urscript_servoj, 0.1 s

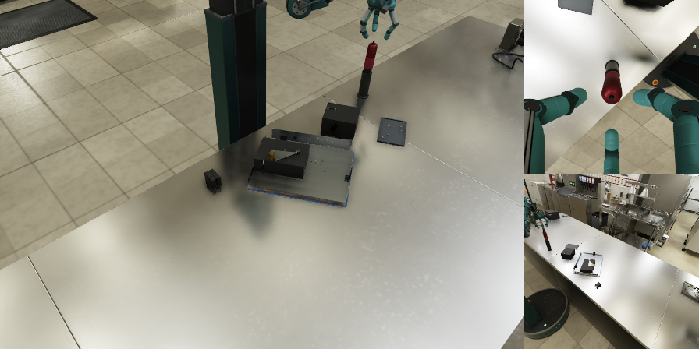R joints -49 11 118 -23 -95 -152, 364 258 270, 0 0 -100, -98 -20 0, 63, tips 0 -42 153, 33 19 153, -34 20 153. Torso joints 816. Base. Camera 1154 -1002 932, -54 48 -69, 67 74 0
servoj([-0.8484, 0.1944, 2.0607, -0.4022, -1.6590, -2.6510])
rq_move(146)
set_thumb([0.000, -0.042, 0.153])
set_index([0.033, 0.019, 0.153])
set_middle([-0.034, 0.020, 0.153])
set_torso([0.816])
set_base([0.000, 0.000, 0.0000])

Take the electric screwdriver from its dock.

servoj([-0.8453, 0.1923, 2.0627, -0.3975, -1.6576, -2.6517])
rq_move(220)
set_thumb([0.000, -0.023, 0.147])
set_index([0.007, 0.004, 0.142])
set_middle([-0.007, 0.005, 0.142])
set_base([0.000, 0.000, 0.0002])
